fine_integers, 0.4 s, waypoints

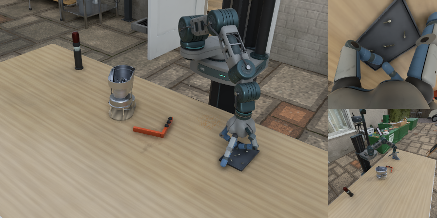R 471 338 2, 0 0 -100, 5 -100 0, 6, tips 0 -12 127, 124 0 138, 0 12 128, -124 0 138. Base. Camera 1530 742 888, -68 -49 -54, -60 80 3
47052,33785,190,31401,808,-28,564,0,-1246,12734,12413,0,13804,0,1218,12759,-12407,0,13810,0,0,0

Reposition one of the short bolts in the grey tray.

47146,33751,-1292,31428,870,36,510,0,-1181,12738,12363,0,13814,0,1170,12751,-12440,0,13785,0,0,0
